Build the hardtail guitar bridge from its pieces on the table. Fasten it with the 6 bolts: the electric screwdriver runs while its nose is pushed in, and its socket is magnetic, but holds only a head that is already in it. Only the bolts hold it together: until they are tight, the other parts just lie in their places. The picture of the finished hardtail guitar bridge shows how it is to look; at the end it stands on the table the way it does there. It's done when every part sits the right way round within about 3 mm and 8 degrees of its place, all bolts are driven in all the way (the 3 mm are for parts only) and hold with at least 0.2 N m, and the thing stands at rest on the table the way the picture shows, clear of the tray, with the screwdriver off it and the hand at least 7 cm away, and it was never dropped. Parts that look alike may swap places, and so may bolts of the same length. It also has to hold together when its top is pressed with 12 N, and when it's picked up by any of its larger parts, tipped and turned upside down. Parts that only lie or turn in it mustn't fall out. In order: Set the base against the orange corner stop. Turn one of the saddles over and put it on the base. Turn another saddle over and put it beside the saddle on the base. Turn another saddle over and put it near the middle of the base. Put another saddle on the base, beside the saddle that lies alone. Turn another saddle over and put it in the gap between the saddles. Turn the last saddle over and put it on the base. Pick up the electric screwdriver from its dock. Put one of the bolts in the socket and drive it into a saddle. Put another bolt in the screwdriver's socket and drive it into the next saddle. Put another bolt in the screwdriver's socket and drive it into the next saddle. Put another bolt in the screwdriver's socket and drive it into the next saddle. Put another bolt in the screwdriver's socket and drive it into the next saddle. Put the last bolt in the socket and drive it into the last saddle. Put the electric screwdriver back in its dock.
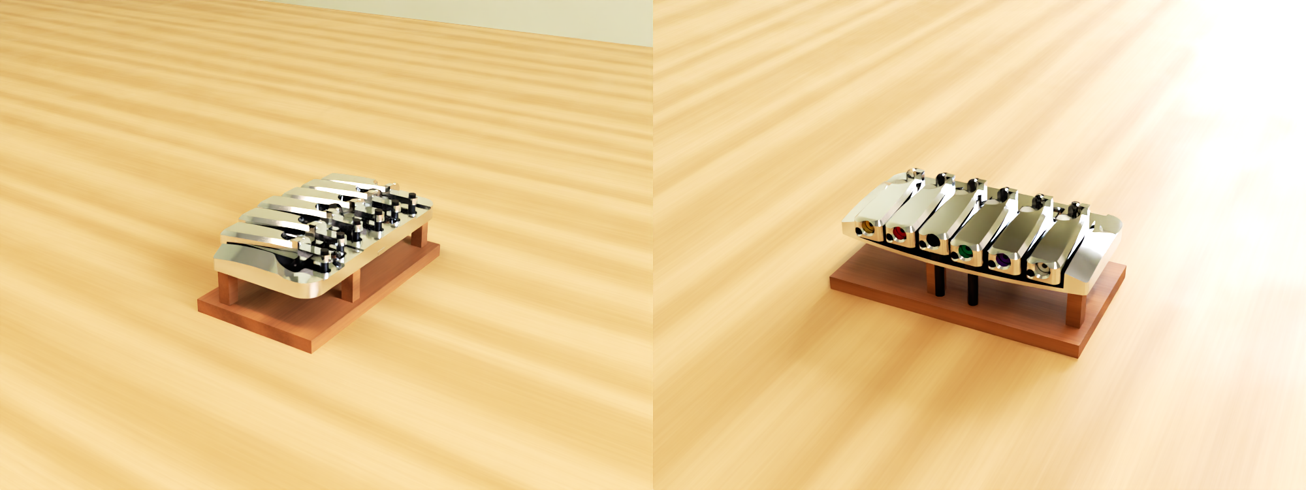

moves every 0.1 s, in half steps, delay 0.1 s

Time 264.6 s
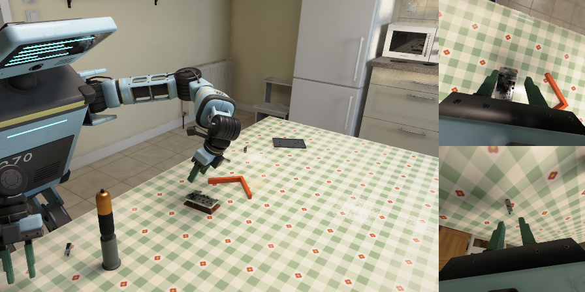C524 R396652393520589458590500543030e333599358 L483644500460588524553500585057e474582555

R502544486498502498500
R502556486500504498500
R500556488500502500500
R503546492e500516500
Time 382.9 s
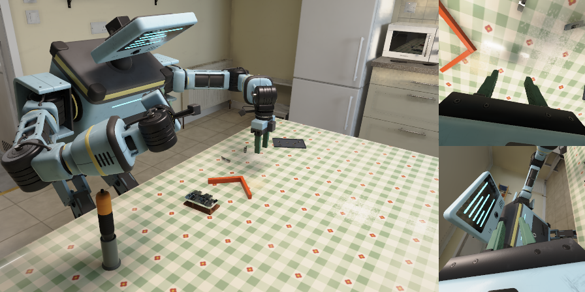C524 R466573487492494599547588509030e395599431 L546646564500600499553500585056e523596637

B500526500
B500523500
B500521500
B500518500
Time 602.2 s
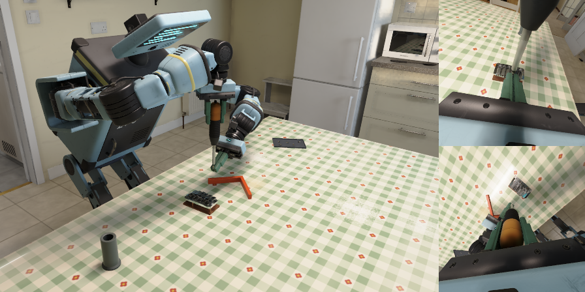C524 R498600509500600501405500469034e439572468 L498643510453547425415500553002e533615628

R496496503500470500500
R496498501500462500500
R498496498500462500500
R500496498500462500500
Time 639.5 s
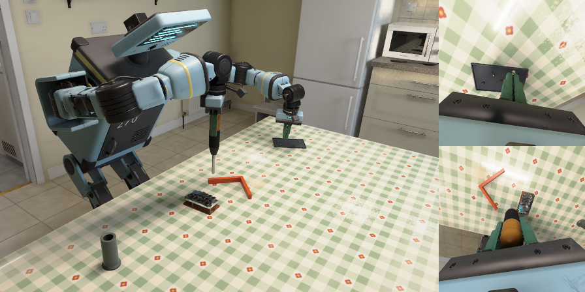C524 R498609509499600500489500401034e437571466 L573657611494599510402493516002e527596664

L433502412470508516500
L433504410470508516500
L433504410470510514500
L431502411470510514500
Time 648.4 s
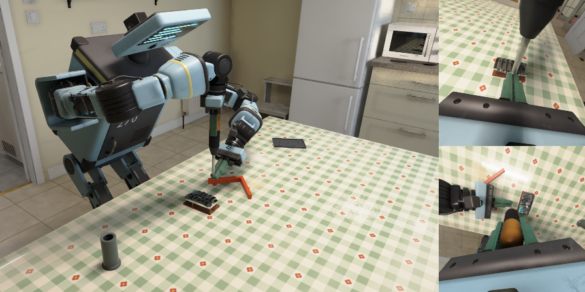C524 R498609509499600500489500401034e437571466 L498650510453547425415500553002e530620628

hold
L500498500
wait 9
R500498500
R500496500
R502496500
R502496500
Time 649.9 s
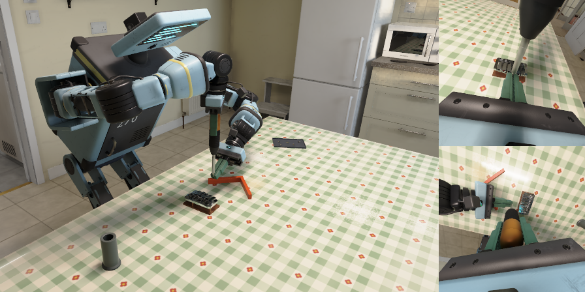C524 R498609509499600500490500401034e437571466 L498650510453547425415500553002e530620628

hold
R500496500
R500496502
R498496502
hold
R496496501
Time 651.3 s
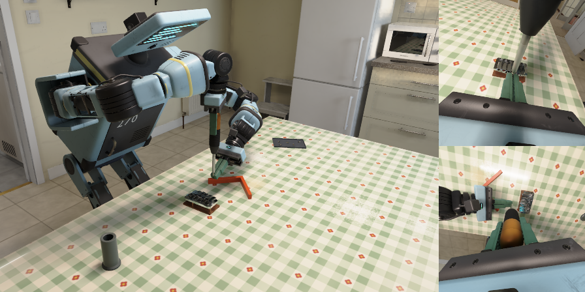C524 R498608509499600500470500405034e437570466 L498650510453547425415500553002e530620628

R498498500500538500500
R498496500500538500500
R498496500500538500500
R500496498500538500500
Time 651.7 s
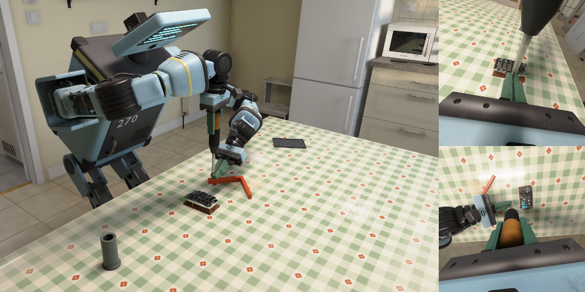C524 R497608509499600501444500417034e436569466 L498650510453547425415500553002e530620628

R500496498500538500500
R500496498500538500500
R500498500500538500500
R502496502500538500500
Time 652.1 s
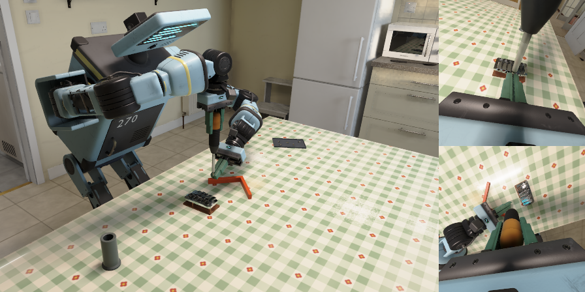C524 R497608509499600501425500434034e436568466 L498650510453547425415500553002e530620628

R502496502500538500500
R500496502500538500500
R498498500500538500500
R498498500500538500500
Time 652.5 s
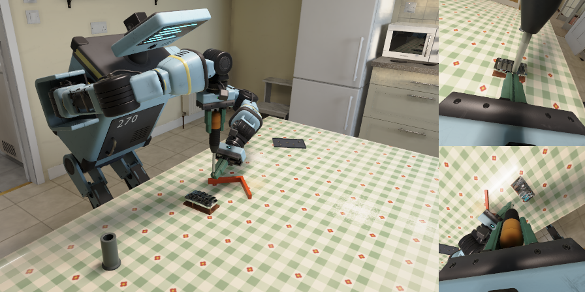C524 R498608509500600501409500458034e435567466 L498650510453547425415500553002e530620628

R500498500500528500500
R500496500
hold
hold
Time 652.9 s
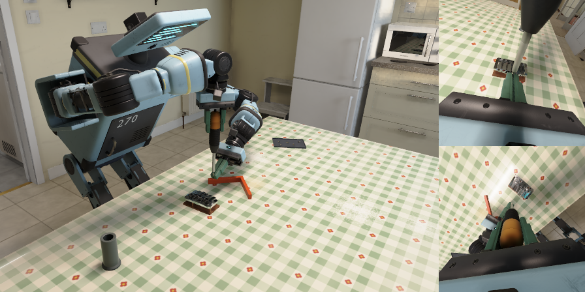C524 R497607509500600501405500470034e435566466 L498650510453547425415500553002e530620628

hold
Re514544498
hold
R500504500
R500494498
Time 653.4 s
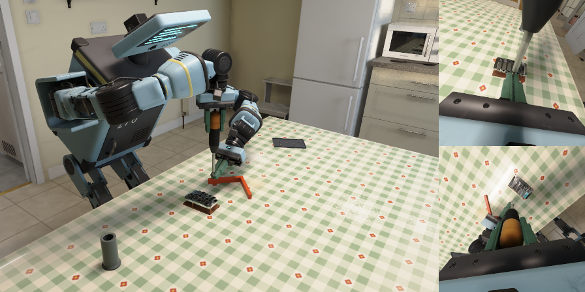C524 R498607509500600501405500470034e437572466 L498650510453547425415500553002e531621628

R498494498
hold
R500498502
hold
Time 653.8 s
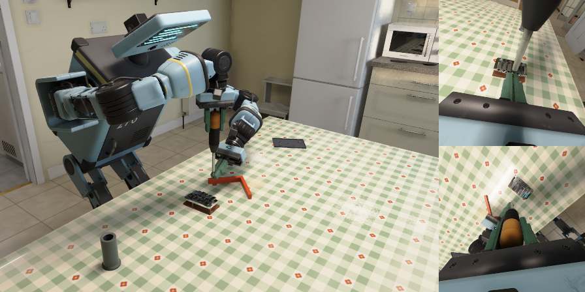C524 R497607509500600501405500469034e437572466 L498650510453547425415500553002e531621628

R498498502
R496496499
hold
R499496496
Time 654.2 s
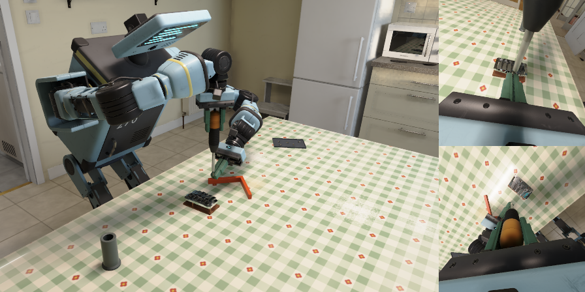C524 R497607509500600501405500470034e436572466 L498650510453547425415500553002e531621628

R502498498
R502498498
R502496500
R502496502
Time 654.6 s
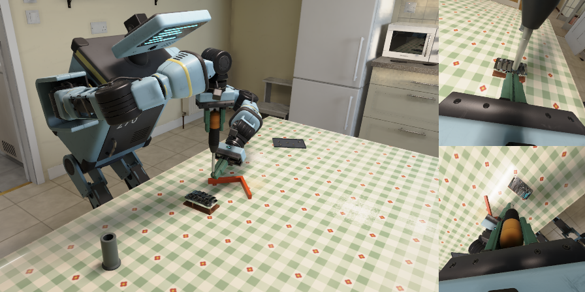C524 R497607509500600501405500469034e436572466 L498650510453547425415500553002e531621628

R503496504
R500498502500486500500
R498496500500470500500
R496496501500464500500
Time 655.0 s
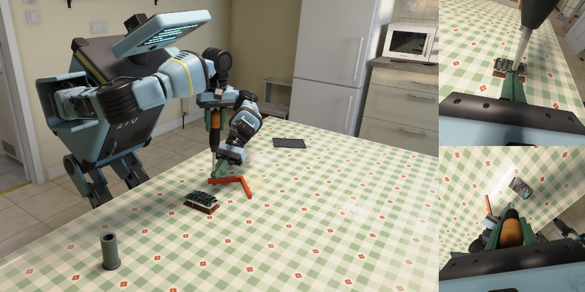C524 R498607509500600501407500463034e437572466 L498650510453547425415500553002e531621628

R498498500500462500500
R500498498500462500500 L500502500
R500496498500462500500 L500500500
R500496500500462500500 L498500500
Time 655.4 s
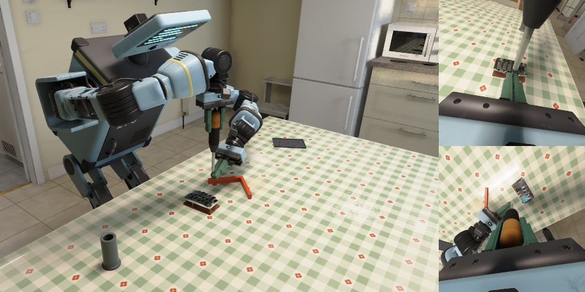C524 R497606509499600501422500438034e437573466 L498650510453547425415500553002e531621628

R502498502500462500500
R502498502500462500500
R500496500500462500500
R498496500500462500500
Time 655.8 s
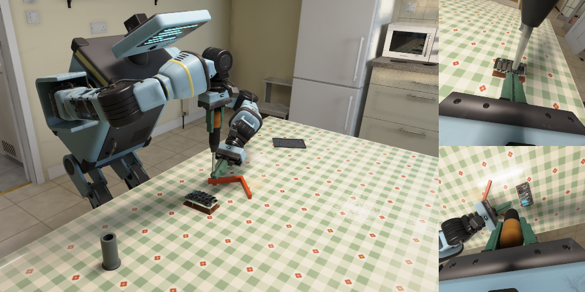C524 R498606509499600501446500416034e438574466 L498650510453547425415500553002e531621628

R498496502500462500500 L500500500
R500496502500462498500
R500496500500462498500
R500498498500462500500
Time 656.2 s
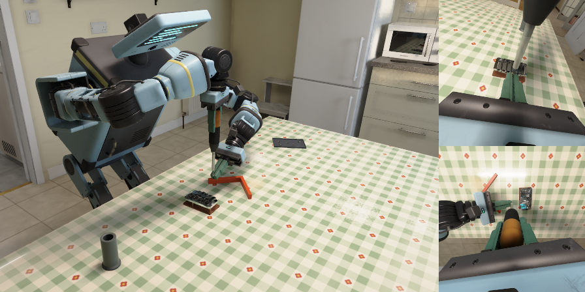C524 R498606509500600500472500404034e438574466 L498650510453547425415500553002e531621628

R500498500500464500500
R500498500500476500500
hold
L500500500
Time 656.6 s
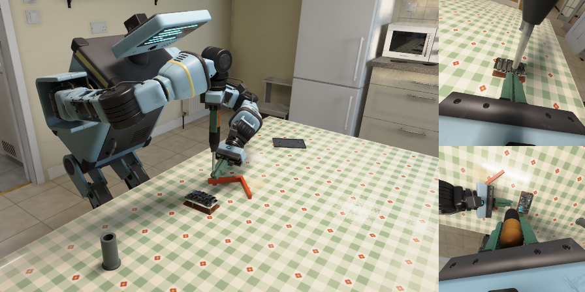C524 R498606509499600500490500401034e438575466 L498650510453547425415500553002e531621628

hold
Re506514501
hold
R500498502
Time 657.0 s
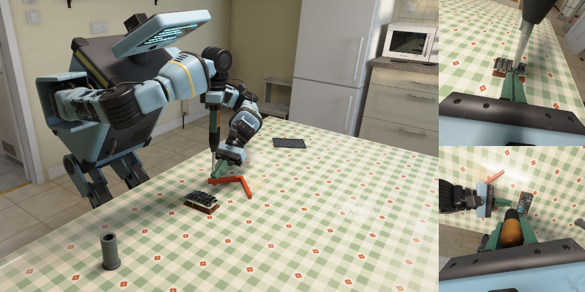C524 R498606509500600500490500401034e439577467 L498650510453547425415500553002e530620628

hold
R499496504
R499494504
R496496503
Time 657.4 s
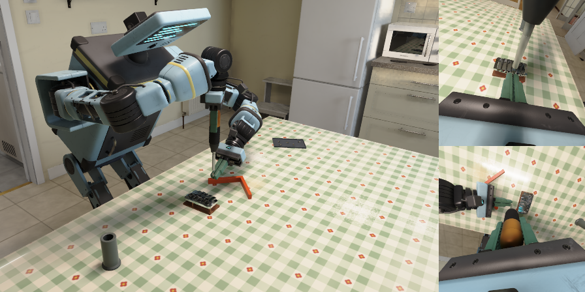C524 R498606509499600500489500401034e439577467 L498650510453547425415500553002e530620628

hold
R498496498
R502496498
hold
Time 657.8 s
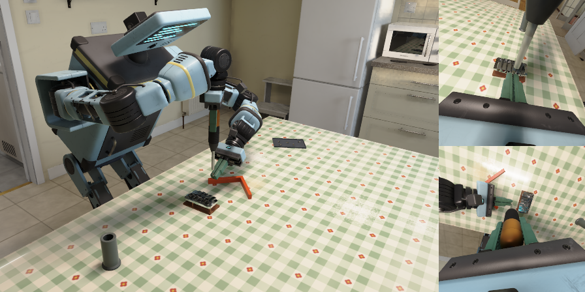C524 R497605509499600500489500401034e439577467 L498650510453547425415500553002e530620628

R504498499
R504496501
hold
R501496504
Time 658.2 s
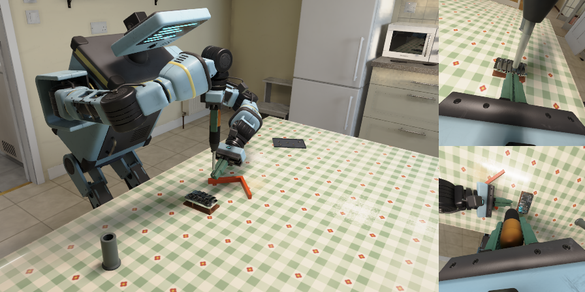C524 R498605509499600500489500401034e439576467 L498650510453547425415500553002e530620628

R499498504
R496496503
R496496501500506500500
R498496498500520500500
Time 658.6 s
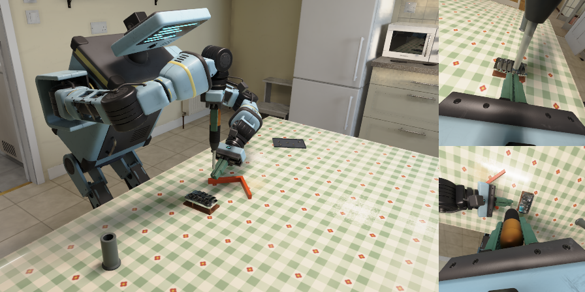C524 R498605510499600500489500401034e439576467 L498650510453547425415500553002e530620628

R499498496500532500500
R499498496500538500500
R500496500500540500500
R502496502500538500500
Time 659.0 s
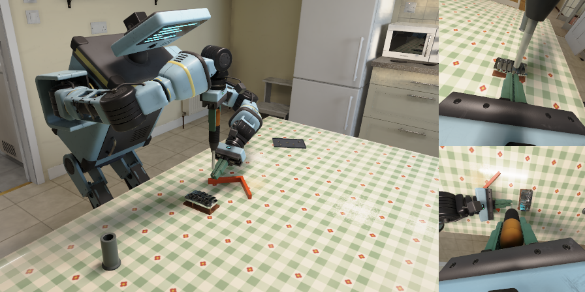C524 R497605509499600500465500406034e439576467 L498650510453547425415500553002e530620628

R502496502500538500500
R500498502500538500500
R498498502500538500500
R498496500500538500500
